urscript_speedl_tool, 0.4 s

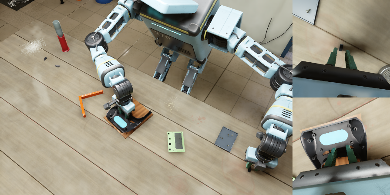R -117 1036 668, -5 100 2, -70 -5 71, 31. L 452 1024 388, -1 100 0, 95 0 -33, 25. Base. Camera 1062, -1 80 60, 100 1 0

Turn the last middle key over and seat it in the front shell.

speedl(in_tool([-0.001, 0.001, -0.005, 0.00, 0.00, 0.00]), a=5) # right
rq_move(184) # right
speedl(in_tool([0.000, 0.000, 0.000, 0.00, 0.00, 0.00]), a=5) # left
rq_move(196) # left
set_base([0.000, 0.000, 0.000])
